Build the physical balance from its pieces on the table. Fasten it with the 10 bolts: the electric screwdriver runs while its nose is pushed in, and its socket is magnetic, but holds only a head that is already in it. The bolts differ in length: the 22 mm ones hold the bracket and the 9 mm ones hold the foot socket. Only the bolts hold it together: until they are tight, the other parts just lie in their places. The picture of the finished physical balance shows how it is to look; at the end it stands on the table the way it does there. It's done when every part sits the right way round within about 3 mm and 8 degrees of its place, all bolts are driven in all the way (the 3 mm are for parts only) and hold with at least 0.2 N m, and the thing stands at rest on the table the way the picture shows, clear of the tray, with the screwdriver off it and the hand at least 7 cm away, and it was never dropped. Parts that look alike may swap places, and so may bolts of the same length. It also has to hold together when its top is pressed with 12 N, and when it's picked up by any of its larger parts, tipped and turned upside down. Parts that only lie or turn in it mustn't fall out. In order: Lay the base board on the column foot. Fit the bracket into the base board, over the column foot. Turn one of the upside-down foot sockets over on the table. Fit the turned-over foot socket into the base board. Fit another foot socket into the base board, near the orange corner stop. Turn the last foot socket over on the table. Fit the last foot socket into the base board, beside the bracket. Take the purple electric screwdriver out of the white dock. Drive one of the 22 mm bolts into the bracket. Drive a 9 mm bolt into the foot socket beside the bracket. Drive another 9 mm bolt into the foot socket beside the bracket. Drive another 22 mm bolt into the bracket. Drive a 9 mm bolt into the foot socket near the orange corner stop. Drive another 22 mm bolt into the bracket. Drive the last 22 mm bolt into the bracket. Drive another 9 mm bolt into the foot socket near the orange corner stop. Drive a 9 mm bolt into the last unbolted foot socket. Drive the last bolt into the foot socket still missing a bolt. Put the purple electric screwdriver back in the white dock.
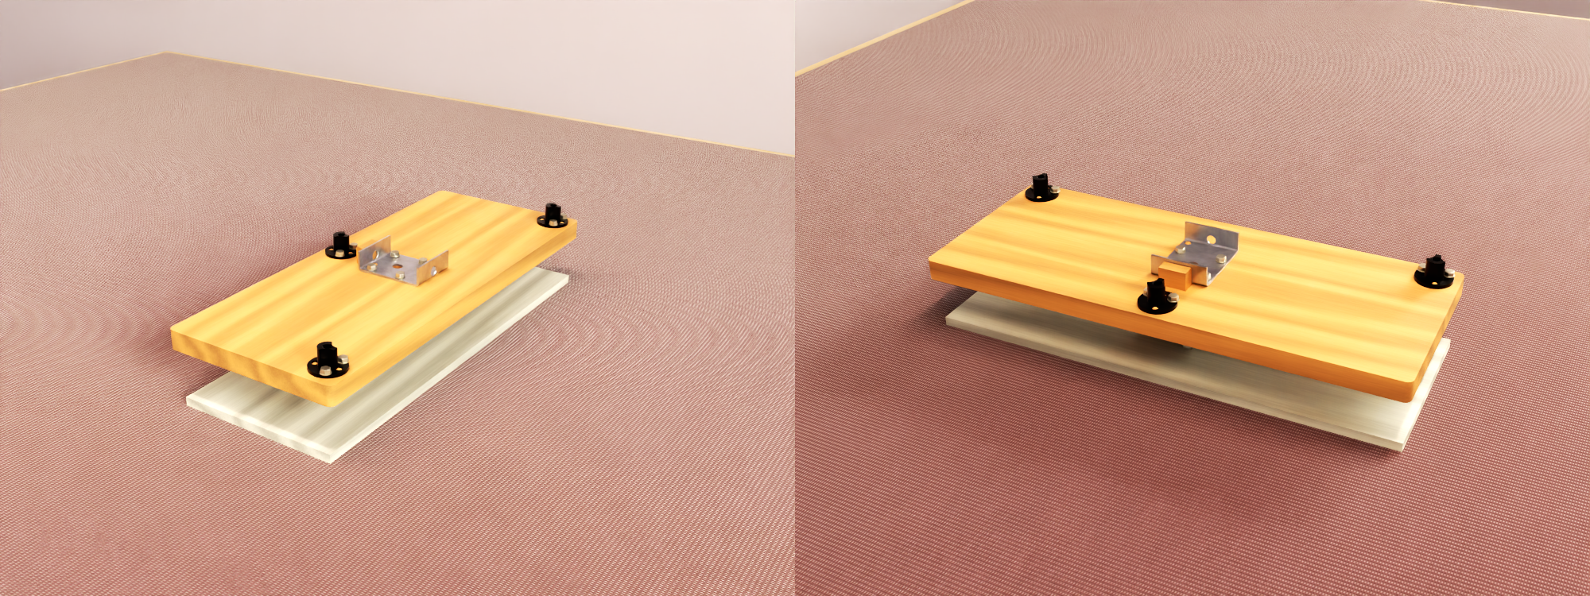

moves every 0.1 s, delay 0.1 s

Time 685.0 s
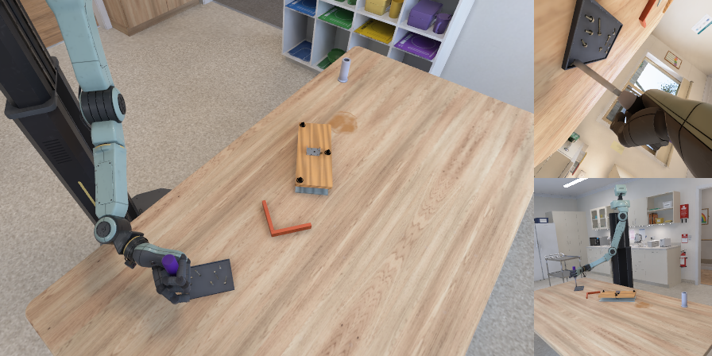C551 R447698314531506405595502531000t544575624i527549578m507548578r487545570e387649433

R504494506496496502500
R509493509494492504500
R512494514492489506500
R514496516491487508500m500508494
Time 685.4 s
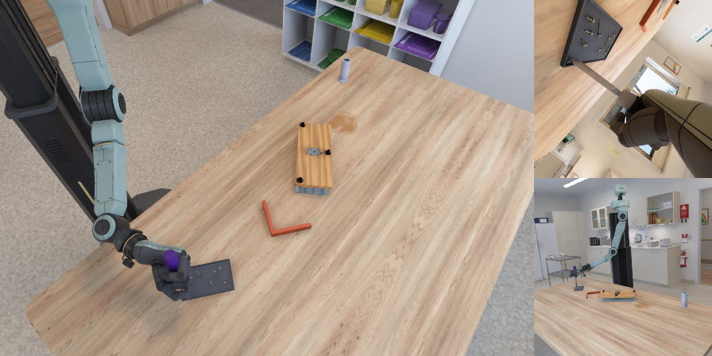C551 R450696318539501408592510539000t544575624i527549578m508548578r487545570e386649434

R515499517491486509500
R516499516492486509500
R516501516492486509500
R515502516492486510500m499508494
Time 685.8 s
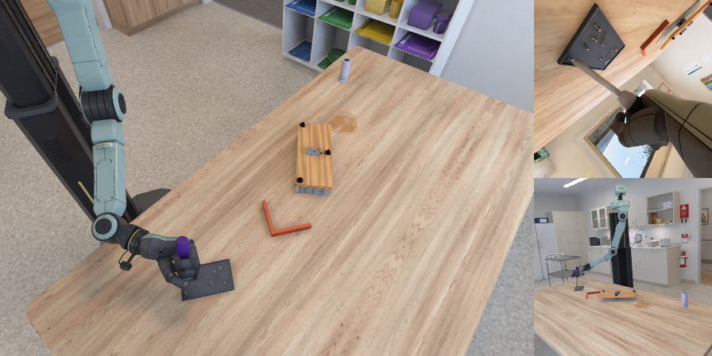C551 R457695326557494418580528554000t544575624i527549578m507548578r487545570e387649433

R515504516493487511500
R515505516494487512500
R514507516494487512500
R512508516494487512500r500508495
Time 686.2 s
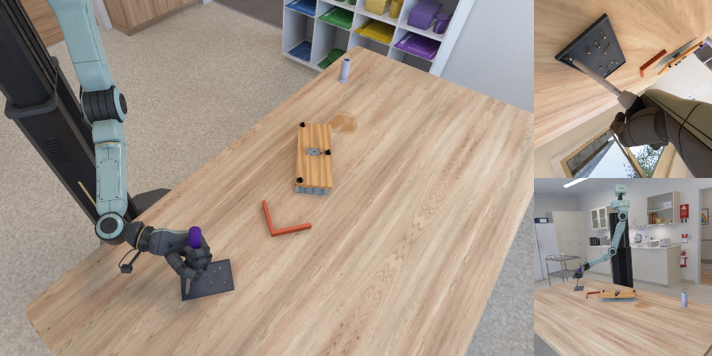C551 R465698334573496432562546564000t544575624i527549578m507548578r487545570e388648432

R512509516494488513500
R512510515495489514500
R511511516495489514500
R510512515495489515500r499507495
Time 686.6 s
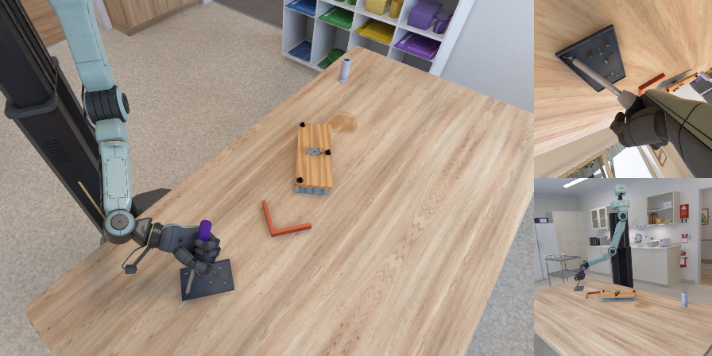C551 R470703342584505446539563567000t544575624i527549578m507548578r487545571e390648432

R509514515496489515500m500508493
R509515514496490515500
R507517513496491516500
R506518512496491517500
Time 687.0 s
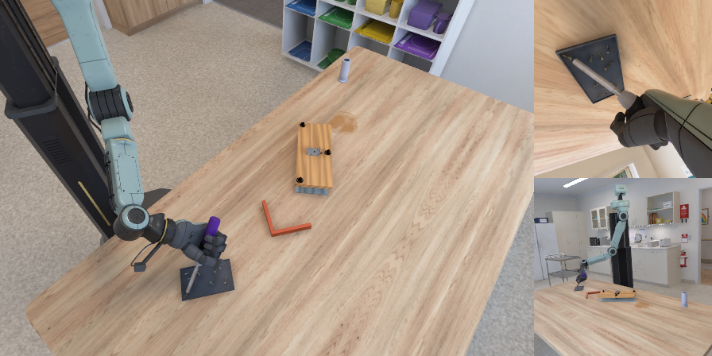C551 R475710349589520459513574566000t544575624i527549578m507548578r487545571e394648432

R506518512496492517500r499507494
R505519511496493517500
R504519509497493518500
R502514506498494514500
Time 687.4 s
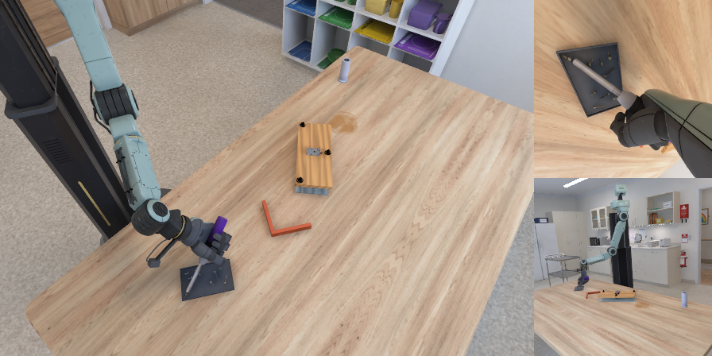C551 R477720354586539468487579560000t544575624i527549578m507548578r487545571e398647432

R501506503499498507500
hold
hold
R499499500500500501500m501508494
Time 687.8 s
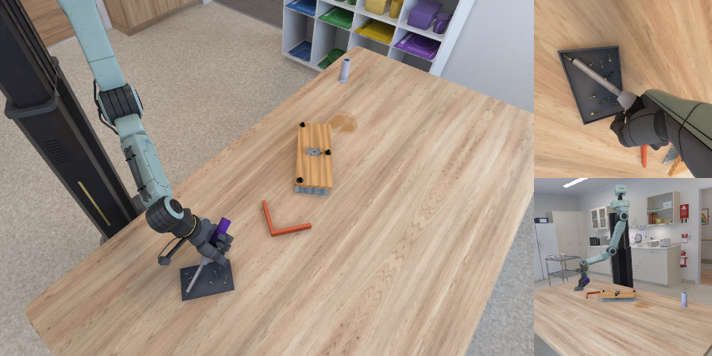C551 R477723356583546470477578558000t544575624i527549578m507548578r487545571e400646431

hold
hold
hold
hold
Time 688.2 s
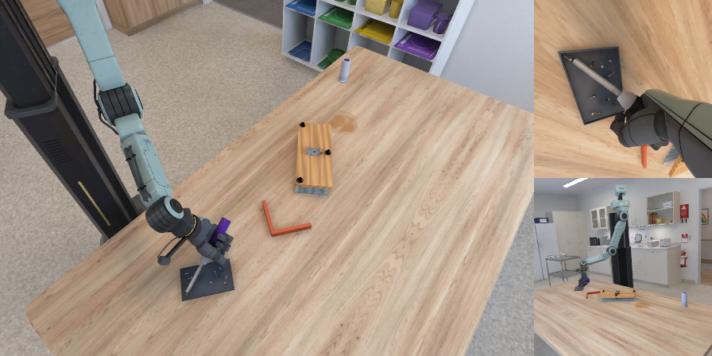C551 R477723356583546470477578558000t544575624i527549578m508548578r487545571e400646431

hold
Rm500508493
hold
Ri501506491
Rm499508494
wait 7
Ri500507492r500507495
Rm500508494
hold
hold
hold
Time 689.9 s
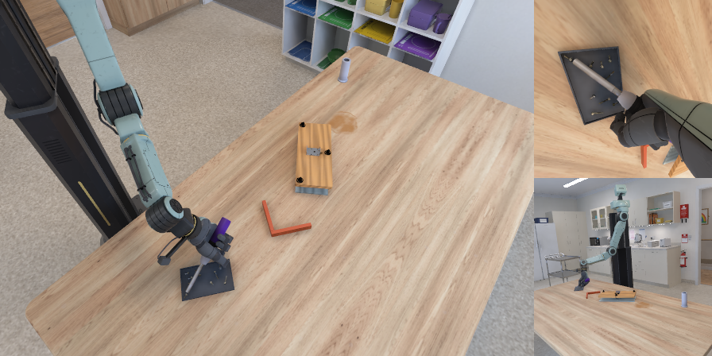C551 R477723356583546470477578558000t544575624i527549578m507548578r487545571e400646431

hold
hold
hold
Rm501508493
hold
hold
Ri501507492
Rr499506495
Rm500508494
hold
hold
hold
hold
Rm499508493
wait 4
R500501500500499501500m500508494
R501502500i501506491
R501502500499499501500
R499502500
